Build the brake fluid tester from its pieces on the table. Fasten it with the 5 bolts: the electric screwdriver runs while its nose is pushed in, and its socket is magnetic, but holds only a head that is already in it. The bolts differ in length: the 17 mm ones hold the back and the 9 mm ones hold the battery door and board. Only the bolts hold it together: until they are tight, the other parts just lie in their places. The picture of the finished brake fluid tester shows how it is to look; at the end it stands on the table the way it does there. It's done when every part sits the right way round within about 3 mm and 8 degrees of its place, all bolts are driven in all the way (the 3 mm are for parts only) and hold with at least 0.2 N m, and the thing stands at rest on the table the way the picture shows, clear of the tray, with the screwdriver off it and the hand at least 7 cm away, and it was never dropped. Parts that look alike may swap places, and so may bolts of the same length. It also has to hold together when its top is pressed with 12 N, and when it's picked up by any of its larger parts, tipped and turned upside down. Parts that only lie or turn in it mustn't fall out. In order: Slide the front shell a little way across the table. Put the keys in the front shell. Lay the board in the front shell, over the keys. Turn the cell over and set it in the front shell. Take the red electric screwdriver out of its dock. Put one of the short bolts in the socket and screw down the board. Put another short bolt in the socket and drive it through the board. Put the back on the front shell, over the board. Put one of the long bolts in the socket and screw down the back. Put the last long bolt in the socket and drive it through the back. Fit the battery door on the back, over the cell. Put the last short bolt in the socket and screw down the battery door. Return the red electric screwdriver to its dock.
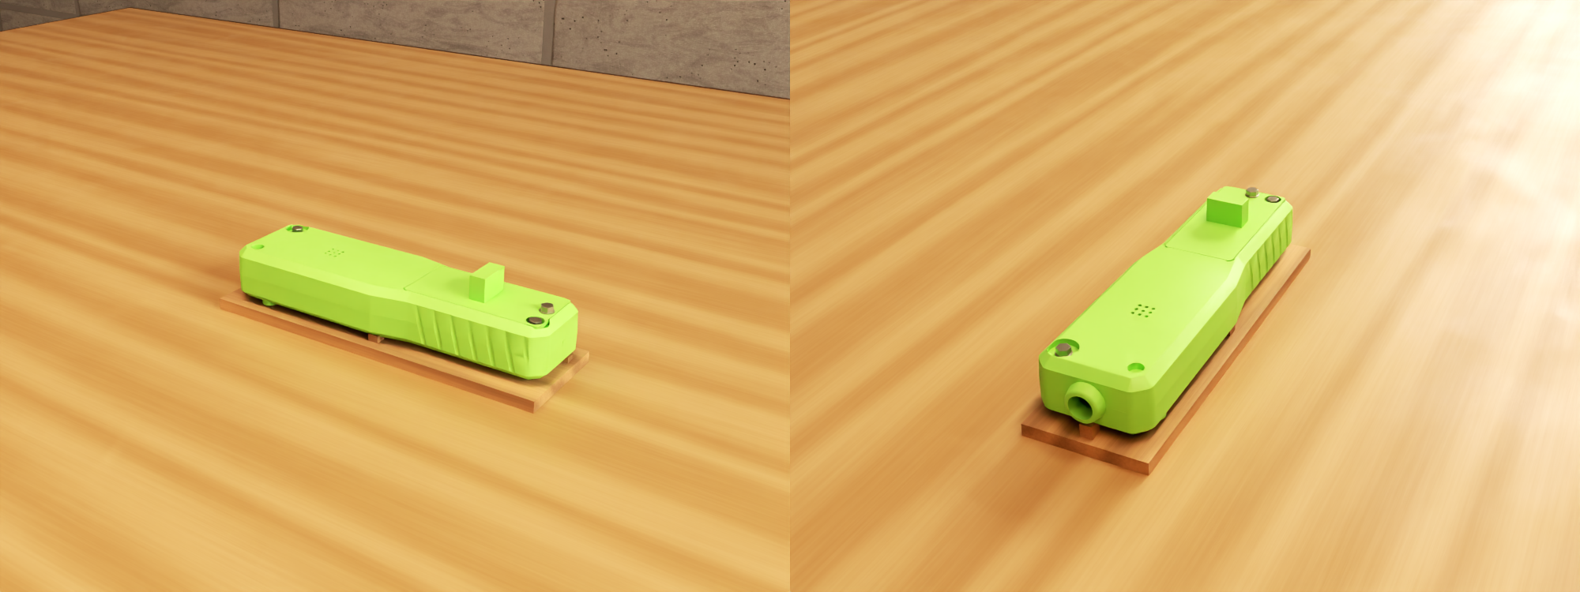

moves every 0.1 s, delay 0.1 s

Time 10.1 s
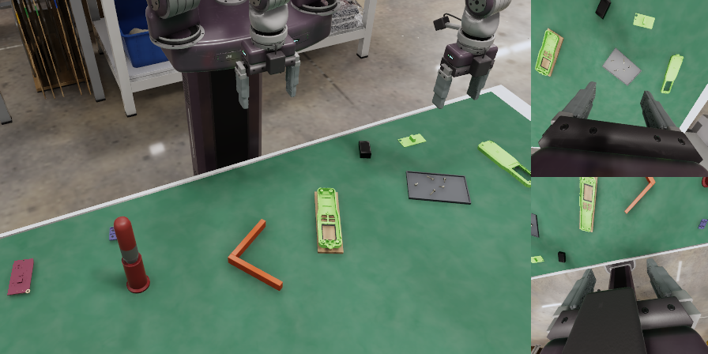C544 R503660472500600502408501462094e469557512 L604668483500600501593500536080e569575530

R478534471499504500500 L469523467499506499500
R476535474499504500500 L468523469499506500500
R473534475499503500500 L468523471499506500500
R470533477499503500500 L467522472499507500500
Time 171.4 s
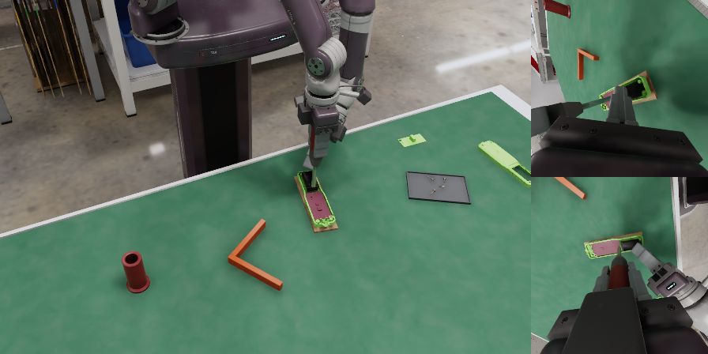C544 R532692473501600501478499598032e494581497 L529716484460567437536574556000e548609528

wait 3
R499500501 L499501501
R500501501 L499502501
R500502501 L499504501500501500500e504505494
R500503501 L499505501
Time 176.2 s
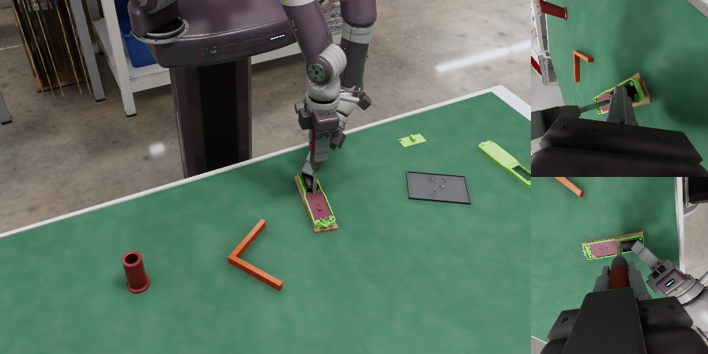C544 R533696473502600501478500598032e496584496 L529721484458566437536575555000e550615526

hold
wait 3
R498499499
hold
R500499499
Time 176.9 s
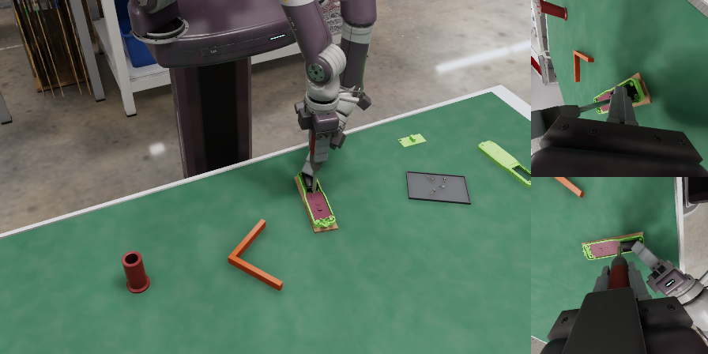C544 R532696473501600501478499598032e496584496 L529721484458566437536575555000e550615526

R501500500
R501499500
R501499501
hold
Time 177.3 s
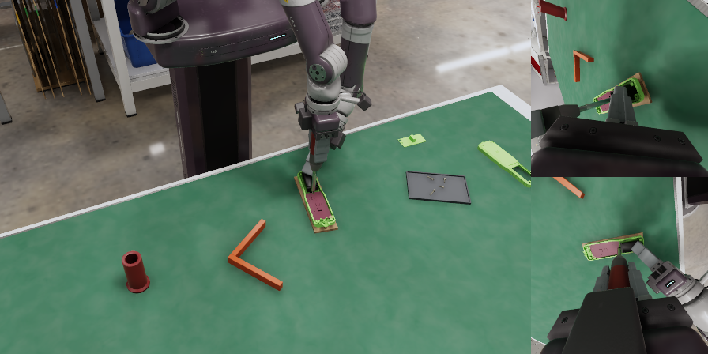C544 R532696473501600501478499598032e496584496 L529721484458566437536575555000e550615526

R499500501
hold
R498499501
hold
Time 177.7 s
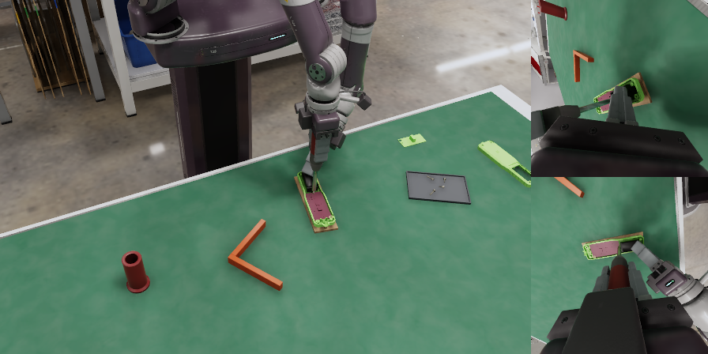C544 R532696473501600501478500598032e496584496 L529721484458566437536575555000e550615526

R498500500
hold
R498499499
hold
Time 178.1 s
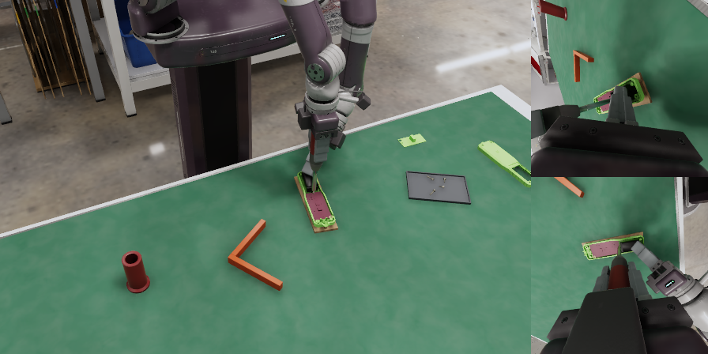C544 R532696473502600501478500598032e496583496 L529721484458566437536575555000e550615526

R500500499
R501500499
R502499500
hold
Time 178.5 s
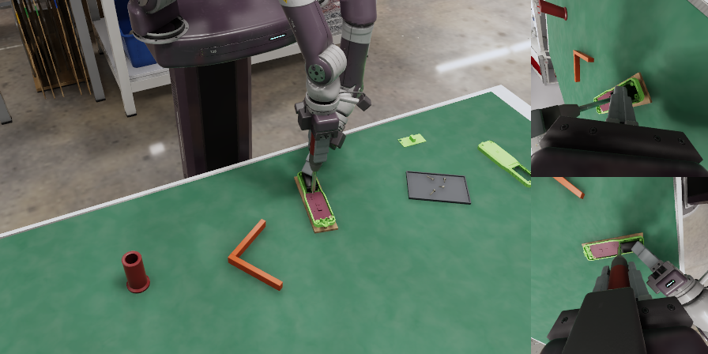C544 R532696473501600501478499598032e496584496 L529721484458566437536575555000e550615526

R501499501
R500500502
R499500502
R498499502
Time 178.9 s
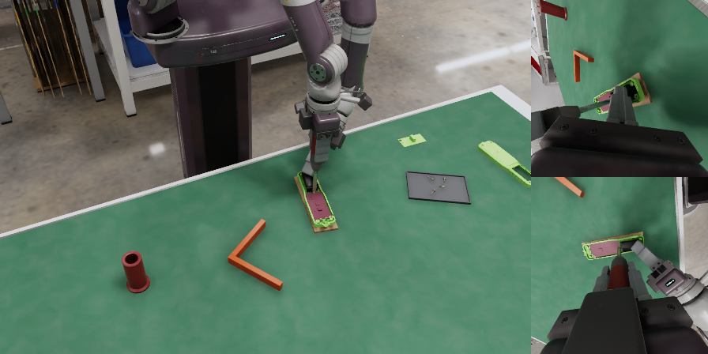C544 R533696473501600501478500598032e496584496 L529721484458566437536575555000e550615526

R497499501
R497500501
R498500500
R499500500
